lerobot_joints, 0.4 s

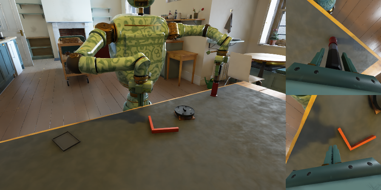R joints 70 44 -77 115 105 -113 147, 422 -182 873, 1 -1 -100, 66 75 0, 2. L joints 122 89 -124 118 115 -97 81, 364 442 930, -1 0 -100, -38 92 0, 56. Torso joints 312. Base. Camera 1074 -507 1252, -81 42 -41, 46 89 -1
{"right_j1.pos": 69.8, "right_j2.pos": 44.1, "right_j3.pos": -76.8, "right_j4.pos": 115.2, "right_j5.pos": 105.3, "right_j6.pos": -112.8, "right_j7.pos": 146.6, "right_grip.pos": 2, "left_j1.pos": 121.5, "left_j2.pos": 89.4, "left_j3.pos": -123.8, "left_j4.pos": 118.0, "left_j5.pos": 115.0, "left_j6.pos": -97.2, "left_j7.pos": 81.0, "left_grip.pos": 51, "t1.pos": 311.9, "forward.pos": 0.0, "left.pos": 0.0, "turn_left.pos": 0.0}

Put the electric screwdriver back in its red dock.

{"right_j1.pos": 69.8, "right_j2.pos": 44.1, "right_j3.pos": -76.8, "right_j4.pos": 115.2, "right_j5.pos": 105.3, "right_j6.pos": -112.8, "right_j7.pos": 146.6, "right_grip.pos": 6, "left_j1.pos": 122.2, "left_j2.pos": 89.6, "left_j3.pos": -122.7, "left_j4.pos": 118.1, "left_j5.pos": 116.8, "left_j6.pos": -99.4, "left_j7.pos": 81.8, "left_grip.pos": 51, "t1.pos": 311.9, "forward.pos": -0.1, "left.pos": 0.0, "turn_left.pos": 0.0}
